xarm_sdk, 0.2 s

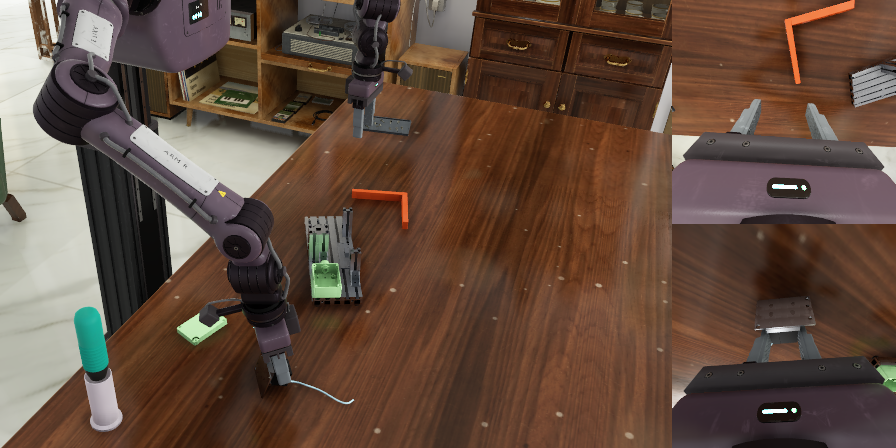R 487 -420 32, 15 11 -98, -59 81 0, 35. L 395 238 172, 0 -1 -100, -1 -100 1, 64. Base. Camera 844 -1202 873, -28 79 -54, 93 36 4
right.set_servo_cartesian([486.8, -419.9, 31.9, -180.0, 10.8, -144.0])
right.set_gripper_position(274)
left.set_servo_cartesian([394.6, 238.5, 171.9, 179.6, 0.1, -0.7])
left.set_gripper_position(491)
base.move(0.0, 0.0, 0.0)

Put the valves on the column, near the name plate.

right.set_servo_cartesian([486.5, -419.2, 31.9, -180.0, 10.7, -144.0])
right.set_gripper_position(2)
left.set_servo_cartesian([394.5, 238.4, 171.9, 179.6, 0.1, -0.8])
